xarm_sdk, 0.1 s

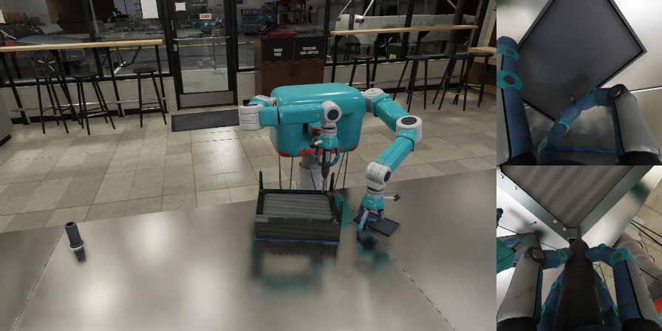R 394 -83 219, -1 1 -100, -96 28 1, 25, tips 0 -19 122, 18 0 122, 0 20 122, -19 0 122. L 537 59 21, 0 0 -100, 80 60 0, 0, tips 0 5 111, 85 0 117, 0 -6 111, -84 0 117. Base. Camera 1484 -544 793, -89 12 -45, 15 99 -3
right.set_servo_cartesian([394.1, -82.5, 218.7, 179.2, 0.2, -106.5])
right.set_gripper_position(170)
right.move_thumb(0.0, -19.0, 122.2)
right.move_index(18.4, 0.0, 122.0)
right.move_middle(0.0, 19.5, 122.0)
right.move_ring(-19.3, 0.0, 122.0)
left.set_servo_cartesian([537.5, 58.6, 20.9, 180.0, 0.1, 127.1])
left.set_gripper_position(0)
left.move_thumb(0.0, 5.1, 110.6)
left.move_index(84.7, 0.0, 117.2)
left.move_middle(0.0, -5.7, 110.8)
left.move_ring(-84.4, 0.0, 116.9)
base.move(0.0, 0.0, 0.0)

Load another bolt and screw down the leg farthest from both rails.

right.set_servo_cartesian([394.1, -83.5, 211.1, 178.9, 0.0, -106.6])
right.set_gripper_position(69)
right.move_thumb(0.0, 6.0, 107.2)
right.move_index(-14.6, -4.0, 98.1)
right.move_middle(-1.0, -15.4, 97.5)
right.move_ring(15.7, -3.0, 95.0)
left.set_servo_cartesian([538.8, 58.9, 26.4, 180.0, 0.1, 127.1])
left.move_thumb(0.0, 1.5, 107.9)
left.move_index(79.3, 0.0, 120.1)
left.move_middle(0.0, 1.0, 106.1)
left.move_ring(-79.4, 0.0, 119.8)
base.move(0.1, 0.0, 0.0)
